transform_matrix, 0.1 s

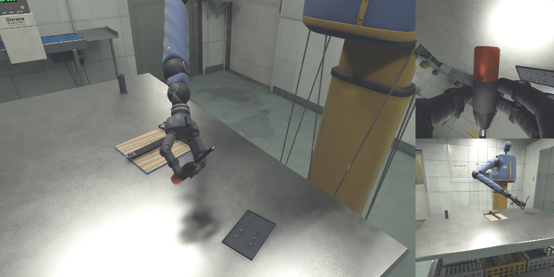R 757 -33 160, 38 76 -52, -90 19 -39, 29, tips 0 -26 176, 15 25 178, -15 26 178. Base. Camera 1064 524 669, -48 -69 -54, -82 57 0
matrix: 0.196 -0.902 0.384 0.757 -0.621 0.189 0.761 -0.033 -0.759 -0.387 -0.523 0.160; gripper: 0.029; thumb: 0.000 -0.026 0.176; index: 0.015 0.025 0.178; middle: -0.015 0.026 0.178
base: 0.000 0.000 0.000

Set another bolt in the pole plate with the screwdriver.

matrix: -0.131 -0.918 0.373 0.760 -0.443 0.391 0.806 -0.073 -0.887 -0.060 -0.459 0.166; gripper: 0.014; thumb: 0.000 -0.006 0.169; index: 0.015 0.009 0.172; middle: -0.015 0.008 0.172
